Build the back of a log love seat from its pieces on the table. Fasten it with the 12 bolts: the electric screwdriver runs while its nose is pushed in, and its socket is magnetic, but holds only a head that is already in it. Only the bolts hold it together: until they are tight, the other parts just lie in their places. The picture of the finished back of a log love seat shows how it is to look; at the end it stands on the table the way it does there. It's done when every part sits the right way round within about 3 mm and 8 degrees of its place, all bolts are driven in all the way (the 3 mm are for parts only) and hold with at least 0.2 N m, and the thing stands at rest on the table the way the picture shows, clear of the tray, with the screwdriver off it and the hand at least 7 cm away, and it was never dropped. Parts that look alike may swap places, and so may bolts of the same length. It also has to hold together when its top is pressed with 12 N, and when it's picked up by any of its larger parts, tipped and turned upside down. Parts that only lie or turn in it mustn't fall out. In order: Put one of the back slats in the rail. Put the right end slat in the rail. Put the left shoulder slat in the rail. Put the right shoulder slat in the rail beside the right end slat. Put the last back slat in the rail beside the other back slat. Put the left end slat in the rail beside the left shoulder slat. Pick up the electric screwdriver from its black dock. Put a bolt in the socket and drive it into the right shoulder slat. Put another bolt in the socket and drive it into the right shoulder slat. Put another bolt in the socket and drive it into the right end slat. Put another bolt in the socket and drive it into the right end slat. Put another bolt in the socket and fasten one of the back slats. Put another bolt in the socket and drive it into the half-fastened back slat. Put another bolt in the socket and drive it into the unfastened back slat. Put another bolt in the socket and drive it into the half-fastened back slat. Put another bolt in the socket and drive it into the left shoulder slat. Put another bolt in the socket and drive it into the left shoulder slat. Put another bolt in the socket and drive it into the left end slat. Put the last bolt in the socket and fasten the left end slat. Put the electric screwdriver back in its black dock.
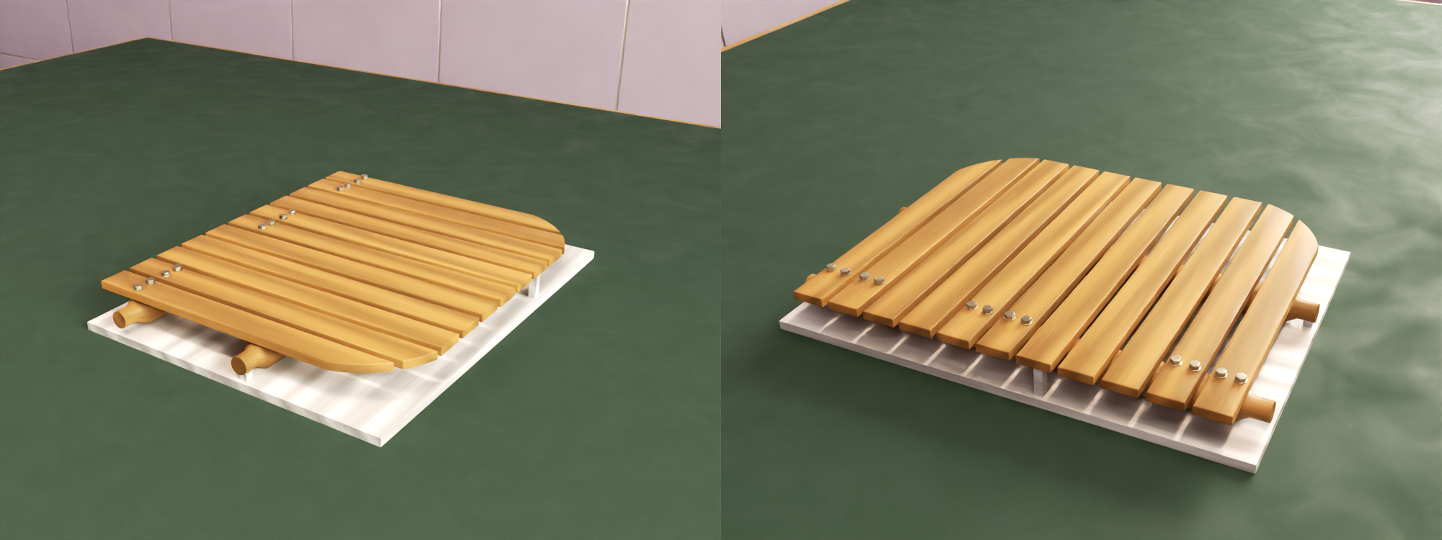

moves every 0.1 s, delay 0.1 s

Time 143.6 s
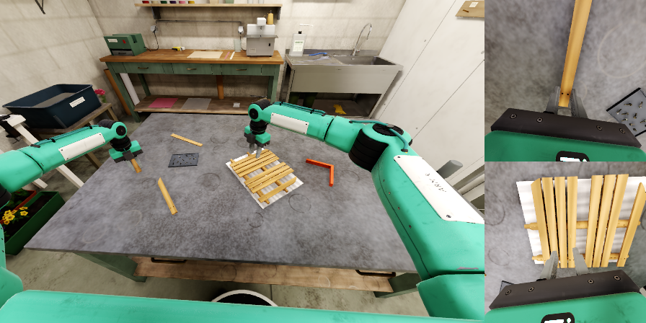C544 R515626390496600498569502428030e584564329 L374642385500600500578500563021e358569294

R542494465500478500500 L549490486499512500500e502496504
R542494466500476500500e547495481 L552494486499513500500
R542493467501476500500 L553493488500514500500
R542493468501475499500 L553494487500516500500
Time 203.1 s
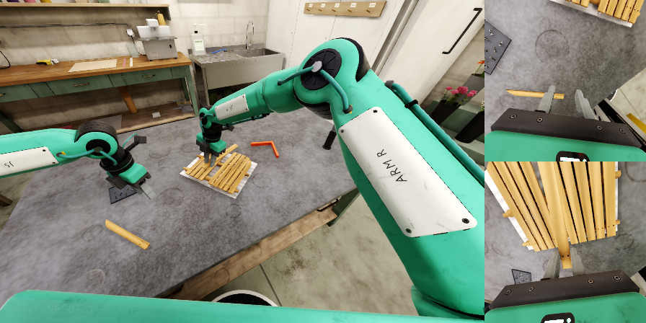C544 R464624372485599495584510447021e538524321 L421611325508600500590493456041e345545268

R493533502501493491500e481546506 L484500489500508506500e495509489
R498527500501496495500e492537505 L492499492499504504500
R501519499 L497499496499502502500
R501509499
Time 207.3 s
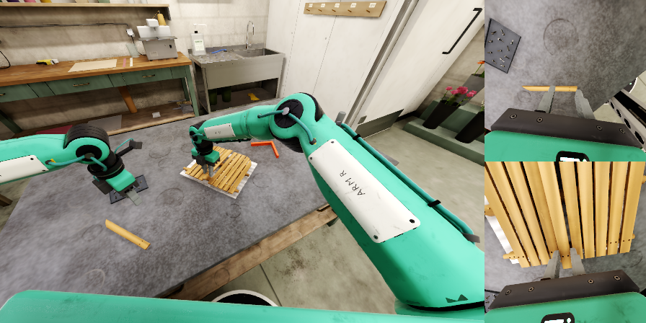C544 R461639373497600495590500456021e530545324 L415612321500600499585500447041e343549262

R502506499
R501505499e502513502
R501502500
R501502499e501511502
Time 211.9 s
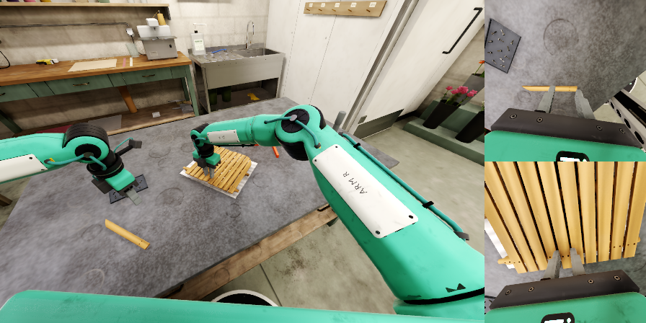C544 R462643373497600495589500455021e534552326 L415611321500600499585500447041e343548262

hold
hold
R501495500
R502489502e504505502
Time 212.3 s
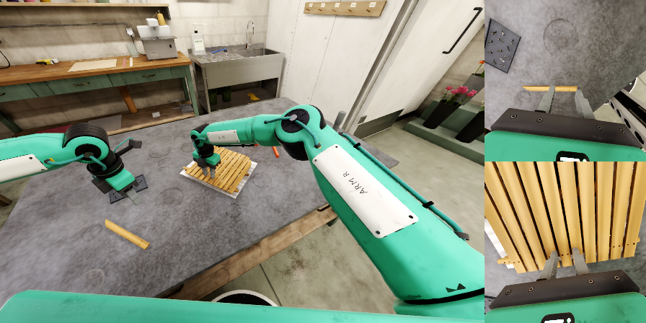C544 R462643373497600495589500455030e534552326 L415611321500600499585500447041e343548262

R506484509 Le500497501
R513484519
R514487522
R510489519
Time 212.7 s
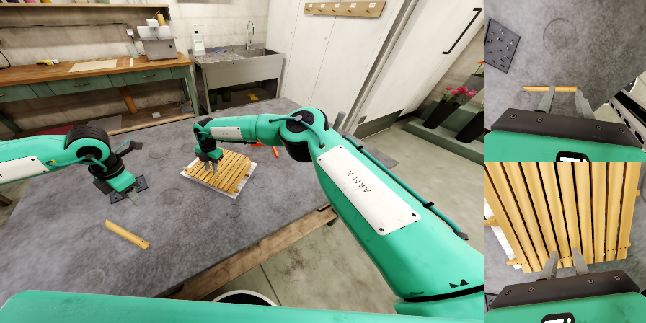C544 R465638379497600495589500455030e536554327 L415612321500600499585500447041e343549262

R506496510
hold
R502498499500500500500
hold
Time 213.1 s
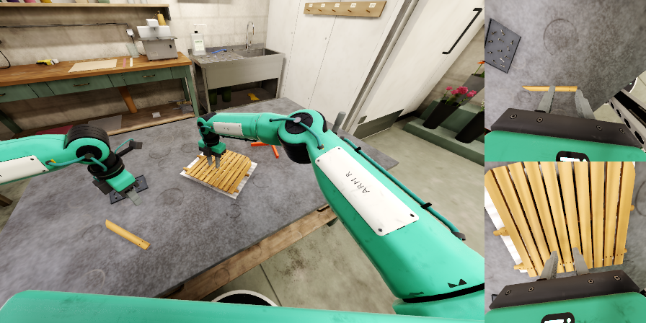C544 R467636383497600495589500455030e536555327 L415612321500600499585500447041e343549262

R501499499
hold
hold
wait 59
B502496508
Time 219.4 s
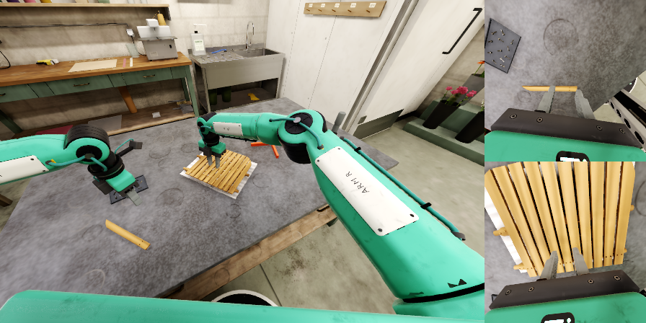C544 R467636383497600495589500455030e536555327 L415612321500600499585500447041e343549262

B506489524
B509482540
B510479544
B508483535
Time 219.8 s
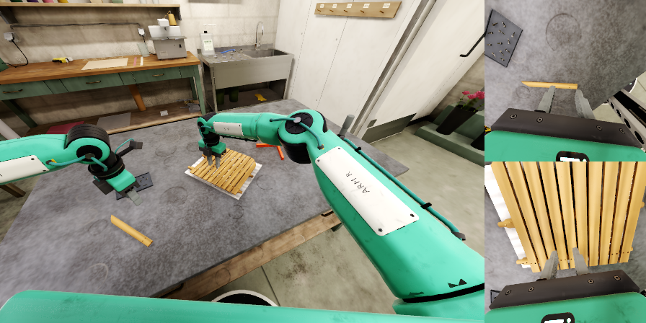C544 R467636384497600495589500455030e536555327 L415612321500600499585500447041e344548263

B505491520
B503493515
B504488526
B506481540
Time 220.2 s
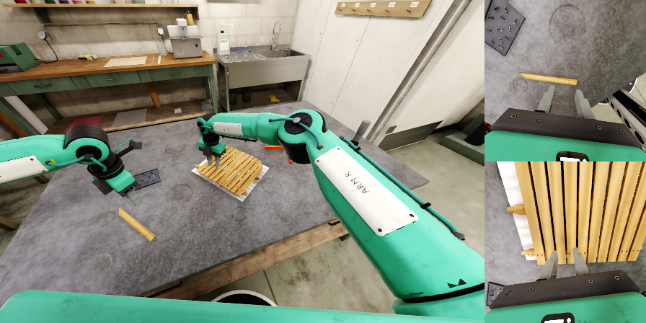C544 R466636383498600495589500455030e535555327 L415612321500600499585500447041e343549262

B507479542
L503498499 B506483533
B503491518
B502493516
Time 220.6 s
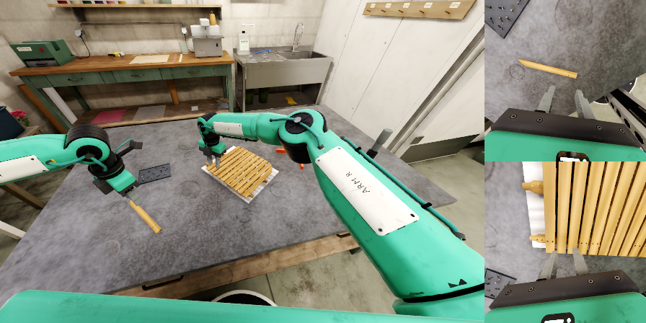C544 R466636384497600495589500455030e535555327 L415612321500600500585500447041e343549263

B503487528
B505480541
B505478543
B503484532
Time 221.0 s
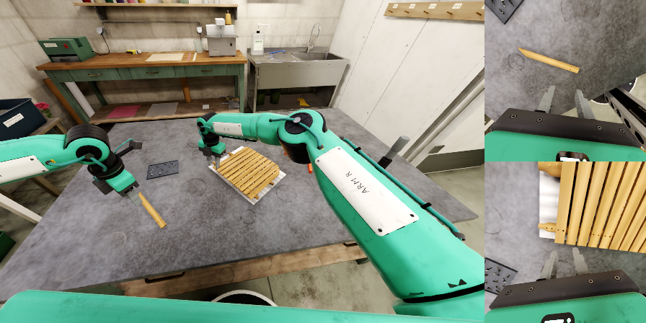C544 R467636383498600495589500455030e537555327 L415612321500600499585499447041e344549262

B501491518
B501493516
B501486529
B502479541
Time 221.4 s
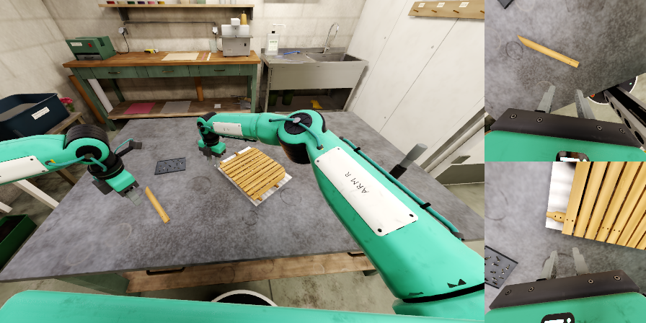C544 R466636384498600495589500455030e536555327 L415612321500600499585500447041e343549262

B502478542
B501484531
hold
hold
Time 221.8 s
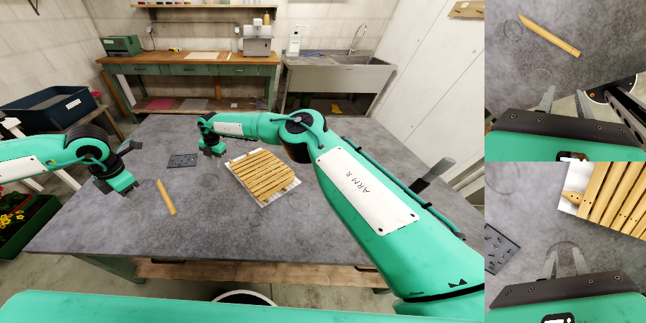C544 R466636384497600495589500455030e535555327 L415611321500600500585500447041e342549263

hold
hold
hold
hold
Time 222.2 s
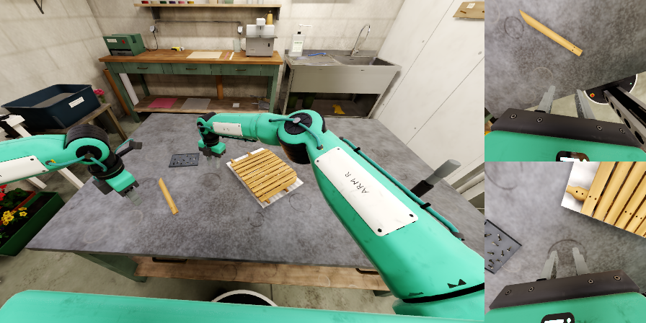C544 R467636383498600495589500455030e536555327 L415612321500600499585500447041e344549262

hold
hold
hold
hold
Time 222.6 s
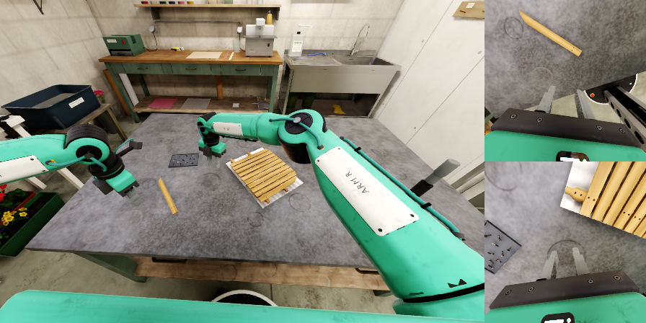C544 R467636383497600495589500455030e536555327 L415612321500600499585500447041e343549262

hold
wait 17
L501500503500498500500
L500501509500495500500
L499502519500488500500
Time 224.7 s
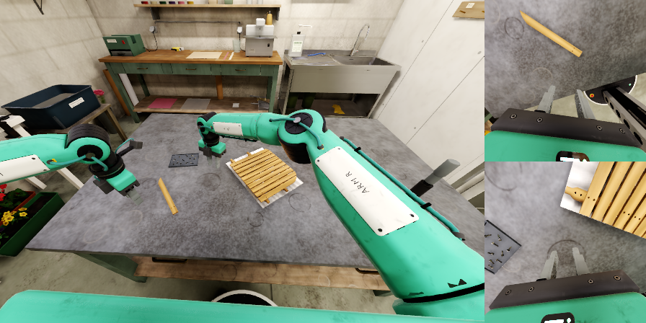C544 R467636384497600495589500455030e536555327 L415612322500600499586500449041e343548263

L498504528500480500500
L498505533500472500500
L497505535501466501500e511489525
L497504535501463501500
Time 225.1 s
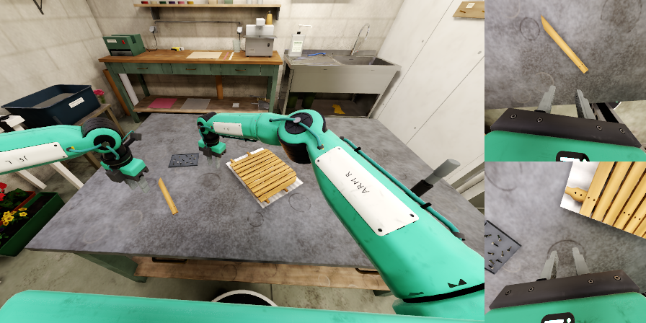C544 R467636383497600495589500455030e536555327 L414614334500600499598499479041e346546270

L498504534501462500500
L499505533501464500500
L499505534500465500500e515492525
L499505533500470500500
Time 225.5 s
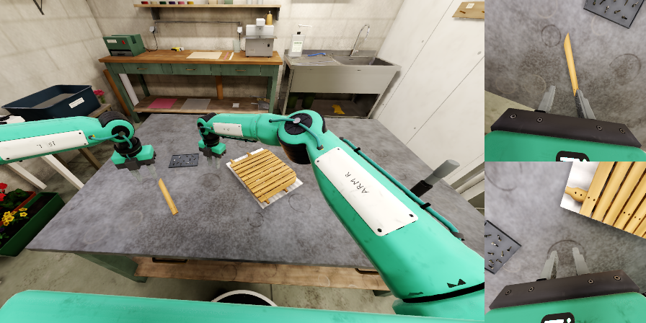C544 R467637383497600495589500455030e536556327 L412617349500600499595500533041e351543280

L498503529501478501500
L499503522501486501500
L500502515501492500500
L500500508501496500500
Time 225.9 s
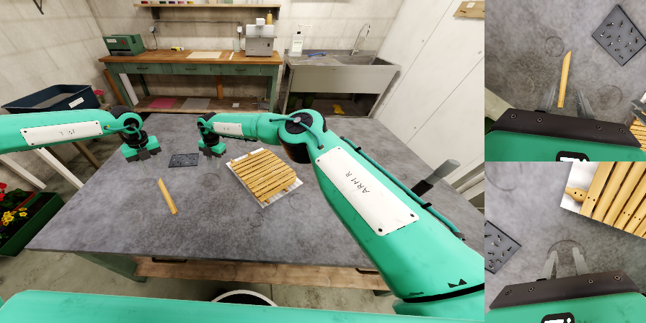C544 R467636383497600495589500455030e536555327 L411619361500600499581500559041e356540288

hold
L501498499500500500500
hold
hold
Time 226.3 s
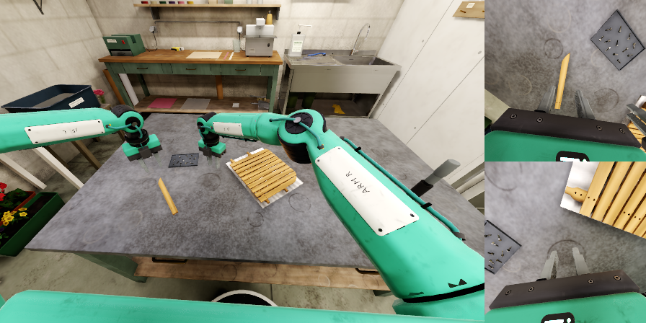C544 R467636383497600495589500455030e536555327 L411619363500600500579500561041e357541290

hold
hold
hold
hold
hold
L501499499
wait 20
L503502495
L506506491
L511514483
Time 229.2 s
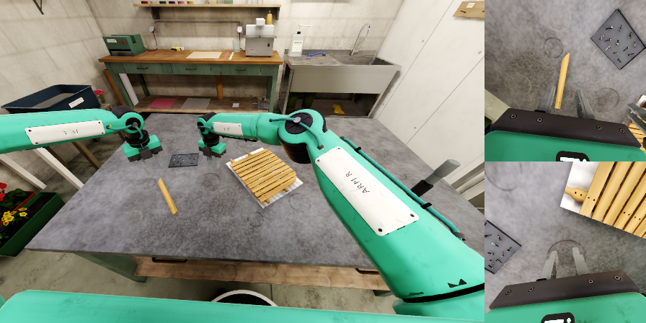C544 R467636383497600495589500455030e536555327 L412620361500600500579500561041e357541290

L515522476e497515500
L518528471
L520531469500499500500
L520531470
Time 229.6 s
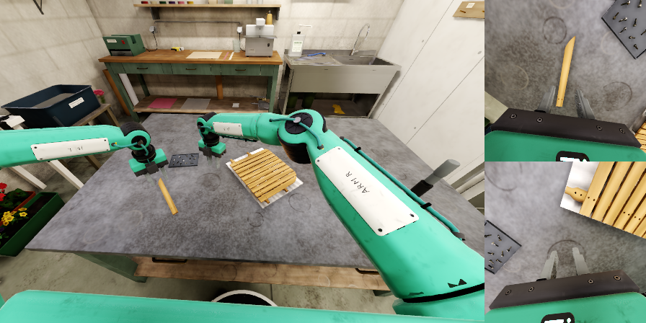C544 R467636383497600495589500455030e536555327 L418630352500600500579500561041e356545289

L519529471
L516527474
L514525480e502517505
L511522485
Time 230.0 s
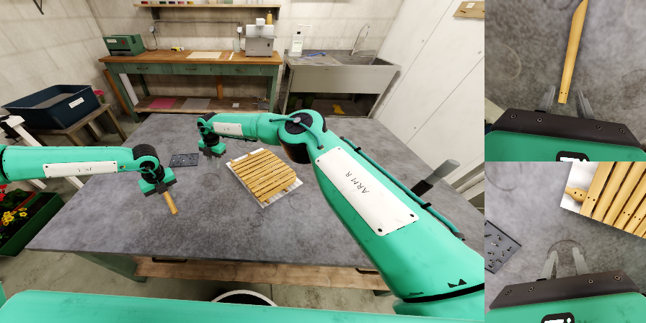C544 R466636383497600495589500455030e536555327 L425643341500600500579500561041e356550290

L507518490
L504513495
L502510497
L501505499
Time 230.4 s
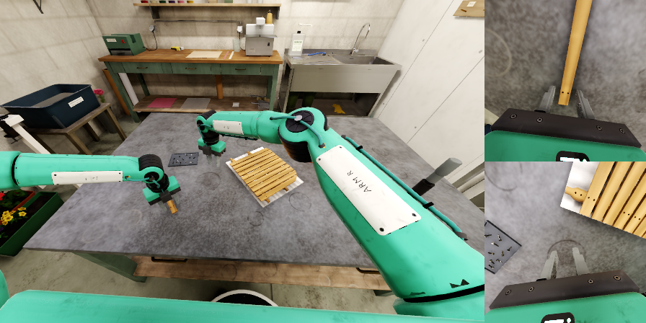C544 R466635383497600495589500455030e536554327 L428649337500600499579500561041e357553292

hold
hold
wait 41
L501499499501500500460
R502494498
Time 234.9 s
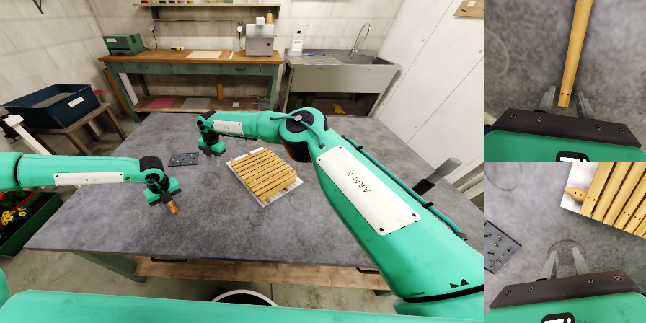C544 R466635383497600495589500455030e536554327 L428650337500600499579500561041e357554293

R502486498
R510476493500498500500 L500494499
R521469485500496500500 L501486499
R531466479501494501500 L507477504500503501500
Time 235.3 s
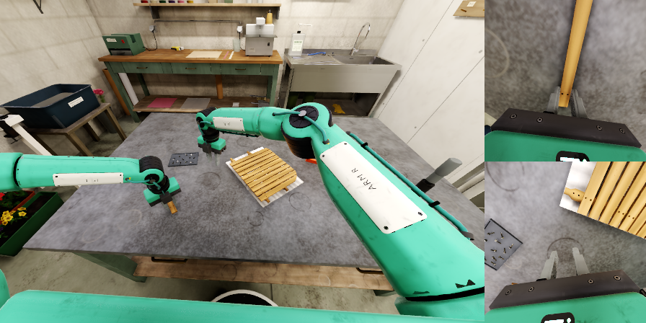C544 R468630382498600495590500456030e539550327 L428649337500600500579500561021e357554292

R537467474501492501500 L515471513500507501500
R539470472500490500500 L523473522499512501500
R539472471500488500500 L530481529499518500500
R538472471500487500500 L533488532500522500500e533491536
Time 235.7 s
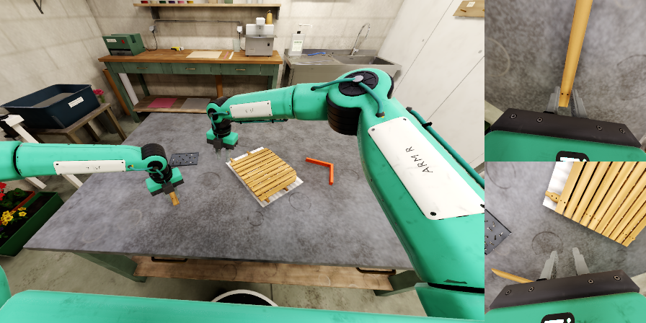C544 R482617373498600496594501467030e559534328 L433639343499600500585501553021e360550297

R539472471500487500500 L534492533500524500500
R539471471501486500500 L534493533500526501500
R539473472501485500500 L532495532500527501500
R539472473500485500500 L532493531500528500500
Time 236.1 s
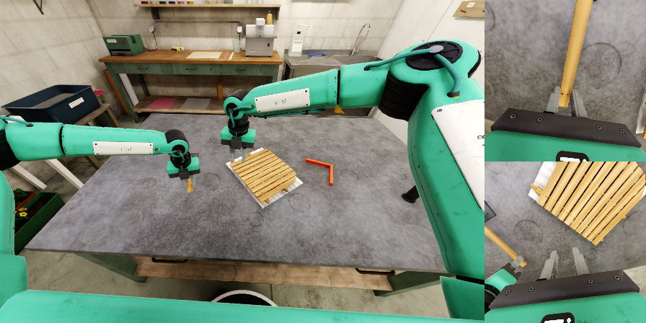C544 R498607361498600497599502485030e579523323 L446637357498600498598502521021e374548311

R540472472500485500500 L532493531500529500500
R540472472500485500500 L532493531499529500500
R540472473501485500500 L533494530499529500500
R540472473501485499500e539491472 L533494530499529500500
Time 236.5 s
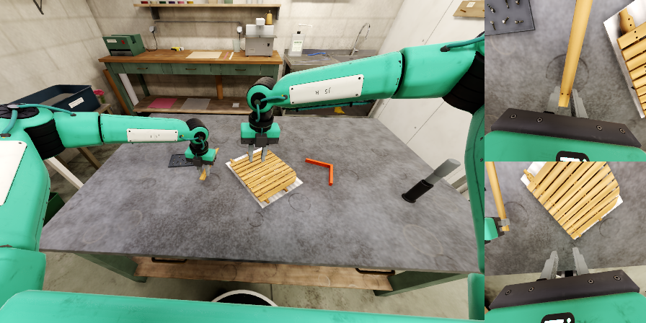C544 R514595350498600498600502507030e597516314 L460634371497600498598502479021e388549322

R540472472500486499500 L532494530500528500500e541504518
R540471470500486499500 L533494530500527500500
R541470469500487500500 L534492531500525500500
R540471470500488500500 L534496532499523500500
